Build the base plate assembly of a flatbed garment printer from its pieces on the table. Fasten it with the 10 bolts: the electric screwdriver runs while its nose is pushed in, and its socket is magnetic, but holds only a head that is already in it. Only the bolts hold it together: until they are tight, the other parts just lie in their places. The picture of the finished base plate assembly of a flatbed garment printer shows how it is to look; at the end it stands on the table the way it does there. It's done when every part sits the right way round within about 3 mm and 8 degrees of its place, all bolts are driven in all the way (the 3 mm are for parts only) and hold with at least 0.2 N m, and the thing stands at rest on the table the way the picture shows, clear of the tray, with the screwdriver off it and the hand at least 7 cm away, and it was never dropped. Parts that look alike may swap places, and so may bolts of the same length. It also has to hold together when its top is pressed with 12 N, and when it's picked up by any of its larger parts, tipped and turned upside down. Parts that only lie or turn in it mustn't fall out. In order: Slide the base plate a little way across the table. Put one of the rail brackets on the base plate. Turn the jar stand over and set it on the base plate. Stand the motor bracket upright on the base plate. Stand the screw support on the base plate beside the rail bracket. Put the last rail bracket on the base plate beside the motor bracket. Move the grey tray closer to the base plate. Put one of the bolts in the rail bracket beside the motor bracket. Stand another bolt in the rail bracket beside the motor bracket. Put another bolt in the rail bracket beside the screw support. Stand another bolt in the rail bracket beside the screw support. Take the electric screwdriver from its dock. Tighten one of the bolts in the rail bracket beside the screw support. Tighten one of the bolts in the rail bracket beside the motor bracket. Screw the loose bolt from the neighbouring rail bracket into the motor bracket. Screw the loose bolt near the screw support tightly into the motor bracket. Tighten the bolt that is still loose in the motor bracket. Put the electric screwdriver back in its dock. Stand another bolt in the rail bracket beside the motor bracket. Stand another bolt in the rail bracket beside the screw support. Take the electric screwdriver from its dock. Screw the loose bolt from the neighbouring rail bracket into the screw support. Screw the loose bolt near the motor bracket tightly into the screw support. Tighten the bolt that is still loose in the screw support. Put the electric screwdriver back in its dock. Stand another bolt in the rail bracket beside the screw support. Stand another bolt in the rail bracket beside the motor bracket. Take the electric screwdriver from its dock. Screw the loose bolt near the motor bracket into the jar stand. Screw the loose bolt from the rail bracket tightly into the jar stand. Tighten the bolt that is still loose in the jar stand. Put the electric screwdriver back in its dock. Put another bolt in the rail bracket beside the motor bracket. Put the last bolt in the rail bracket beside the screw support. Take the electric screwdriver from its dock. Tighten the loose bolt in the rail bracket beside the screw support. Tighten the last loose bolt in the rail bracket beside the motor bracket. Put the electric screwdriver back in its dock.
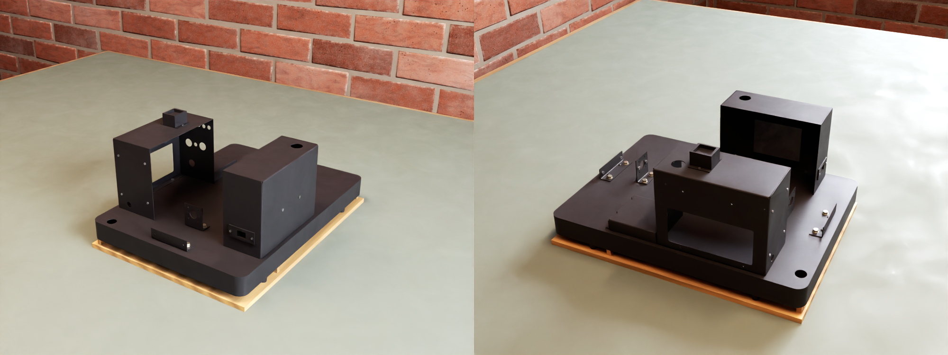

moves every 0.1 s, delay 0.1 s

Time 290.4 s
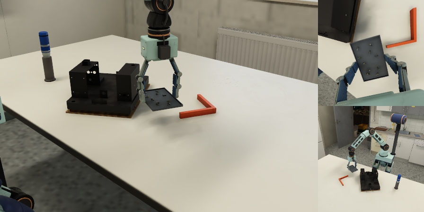C525 R504602489500600500593500536096e435485460

hold
hold
hold
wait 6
R500495499
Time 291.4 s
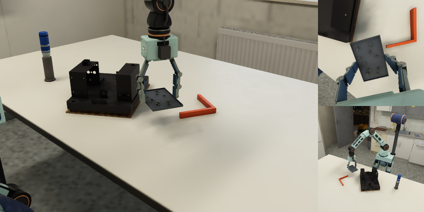C525 R504602489500600500593500536096e435485460

R500492498
R501493495
R503496490
R504499484
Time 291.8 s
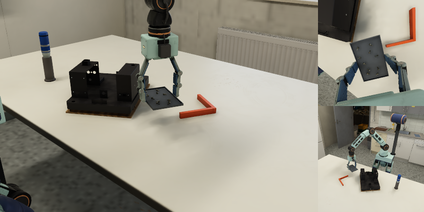C525 R505600486500600500593500536096e435485459

R505501479
R507506473
R509511469
R510515466
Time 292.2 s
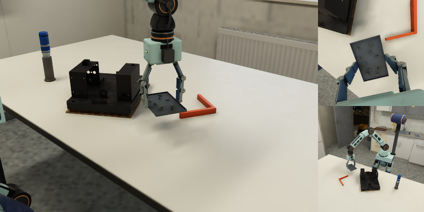C525 R508603477500600500593500536096e438487454

R510516466
R509518469
R507518474
R505518480
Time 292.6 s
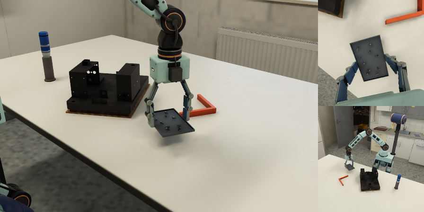C525 R512612463500600500593500536096e442492448

R505516484
R503512489
R501509494
R500506499
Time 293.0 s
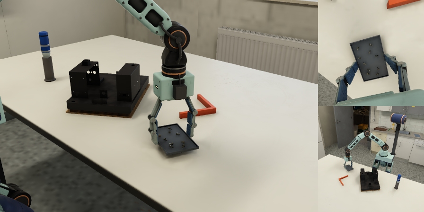C525 R514620457500600500593500536096e445497445

R500502501
hold
R499497501
hold
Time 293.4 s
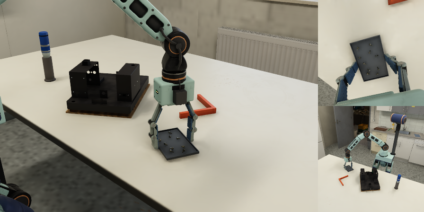C525 R514622457500600500593500536096e446498445

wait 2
R500497500
R500500500
R500501500
hold
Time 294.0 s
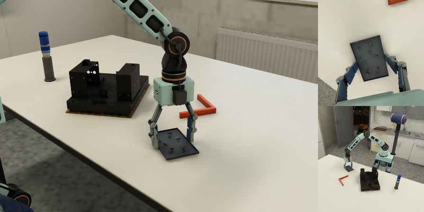C525 R514623457500600500593500536096e446498445

hold
R499497500
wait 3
R500497500
R500498500
hold
hold
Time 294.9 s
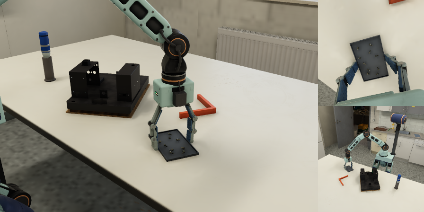C525 R514623457500600500593500536096e446498445

hold
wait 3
R500501500500500500514
hold
R499501500
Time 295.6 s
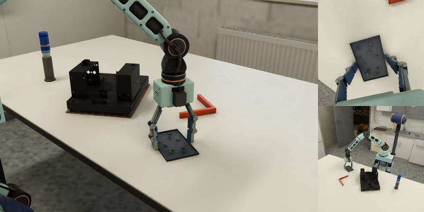C525 R514623457501600500593499536110e446498445

hold
hold
hold
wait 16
R500496500
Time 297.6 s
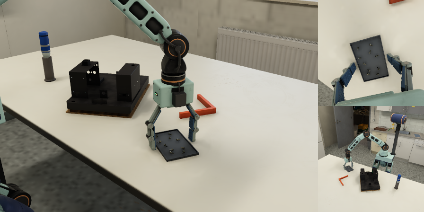C525 R514624457500600500593500536110e446498445

R500491500500500500490
R500484503
R498479507500500500460
R495474513500500500460
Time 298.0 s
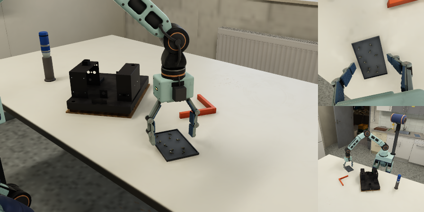C525 R513617458501600500593499536110e444495446

R492472518500500500460
R491475521500500500460
R491481522500500501460
R494487518500500501460
